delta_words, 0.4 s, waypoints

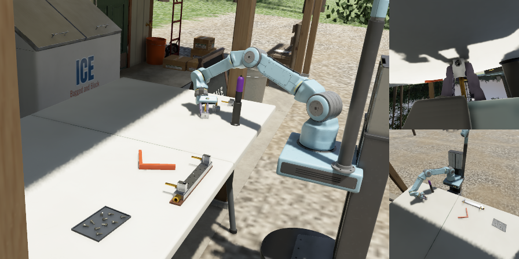R 98 698 2050, 12 78 -61, 98 0 19, 19. Base. Camera 720, 3 36 93, 100 -9 0

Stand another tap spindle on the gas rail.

R left 3 up 94 near 94 tipnear 2 ccw 24 tipleft 12 close 19 B500501500
